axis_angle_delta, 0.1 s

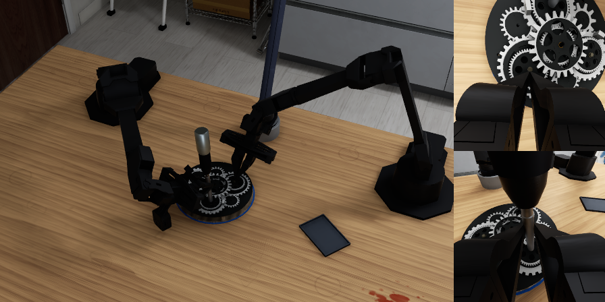R 344 -13 87, -77 44 -47, 46 88 9, 11. L 241 23 44, 37 -16 -92, -4 -99 16, 0. Camera 1323 502 1231, -66 -31 -68, -41 91 -1

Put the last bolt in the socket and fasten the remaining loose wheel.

right gripper: 0.1
left position: 0.0 0.0 0.0; rotation: 0.59 -0.18 -0.79 0.1; gripper: 0.0
